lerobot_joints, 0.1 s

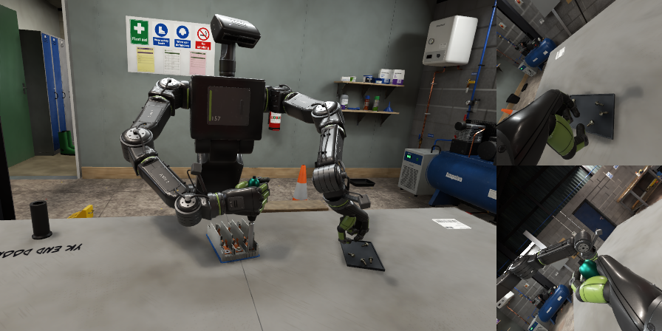R joints 61 19 -88 53 3 65 147, 483 53 183, -67 74 8, 74 66 14, 0, tips 35 64 103, 20 38 68, 6 37 68, -9 32 64, -22 31 61. L joints 85 15 -122 47 85 -91 140, 576 287 40, 0 0 -100, 28 -96 0, 5, tips 18 -32 106, 18 -62 108, 6 -43 74, -10 -40 66, -21 -39 60. Torso joints 404. Base. Camera 1237 -176 441, -94 22 -25, 21 98 6
{"right_j1.pos": 61.5, "right_j2.pos": 18.9, "right_j3.pos": -88.3, "right_j4.pos": 52.6, "right_j5.pos": 3.3, "right_j6.pos": 65.0, "right_j7.pos": 146.9, "right_grip.pos": 0, "right_thumb_x.pos": 34.8, "right_thumb_y.pos": 63.6, "right_thumb_z.pos": 102.8, "right_index_x.pos": 19.9, "right_index_y.pos": 37.8, "right_index_z.pos": 68.3, "right_middle_x.pos": 5.5, "right_middle_y.pos": 36.8, "right_middle_z.pos": 68.2, "right_ring_x.pos": -9.1, "right_ring_y.pos": 32.3, "right_ring_z.pos": 63.7, "right_little_x.pos": -21.5, "right_little_y.pos": 30.7, "right_little_z.pos": 61.2, "left_j1.pos": 85.0, "left_j2.pos": 15.3, "left_j3.pos": -122.3, "left_j4.pos": 46.6, "left_j5.pos": 85.0, "left_j6.pos": -90.5, "left_j7.pos": 140.0, "left_grip.pos": 5, "left_thumb_x.pos": 17.8, "left_thumb_y.pos": -32.3, "left_thumb_z.pos": 106.1, "left_index_x.pos": 17.8, "left_index_y.pos": -61.9, "left_index_z.pos": 107.9, "left_middle_x.pos": 6.4, "left_middle_y.pos": -43.1, "left_middle_z.pos": 74.3, "left_ring_x.pos": -9.7, "left_ring_y.pos": -40.4, "left_ring_z.pos": 66.2, "left_little_x.pos": -21.4, "left_little_y.pos": -39.1, "left_little_z.pos": 59.9, "t1.pos": 403.9, "forward.pos": 0.0, "left.pos": 0.0, "turn_left.pos": 0.0}

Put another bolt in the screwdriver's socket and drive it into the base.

{"right_j1.pos": 60.7, "right_j2.pos": 18.3, "right_j3.pos": -88.2, "right_j4.pos": 51.1, "right_j5.pos": 3.5, "right_j6.pos": 66.0, "right_j7.pos": 146.6, "right_grip.pos": 0, "right_thumb_x.pos": 34.1, "right_thumb_y.pos": 64.3, "right_thumb_z.pos": 102.3, "right_index_x.pos": 20.1, "right_index_y.pos": 45.7, "right_index_z.pos": 55.4, "right_middle_x.pos": 5.4, "right_middle_y.pos": 44.6, "right_middle_z.pos": 55.6, "right_ring_x.pos": -11.0, "right_ring_y.pos": 43.2, "right_ring_z.pos": 53.4, "right_little_x.pos": -21.6, "right_little_y.pos": 39.6, "right_little_z.pos": 49.1, "left_j1.pos": 84.9, "left_j2.pos": 15.2, "left_j3.pos": -122.3, "left_j4.pos": 46.4, "left_j5.pos": 85.0, "left_j6.pos": -90.5, "left_j7.pos": 139.9, "left_grip.pos": 5, "left_thumb_x.pos": 17.8, "left_thumb_y.pos": -32.2, "left_thumb_z.pos": 106.1, "left_index_x.pos": 17.7, "left_index_y.pos": -61.8, "left_index_z.pos": 107.9, "left_middle_x.pos": 6.4, "left_middle_y.pos": -43.2, "left_middle_z.pos": 74.5, "left_ring_x.pos": -9.7, "left_ring_y.pos": -40.4, "left_ring_z.pos": 66.6, "left_little_x.pos": -21.3, "left_little_y.pos": -39.1, "left_little_z.pos": 60.0, "t1.pos": 403.7, "forward.pos": -0.1, "left.pos": 0.2, "turn_left.pos": 0.0}
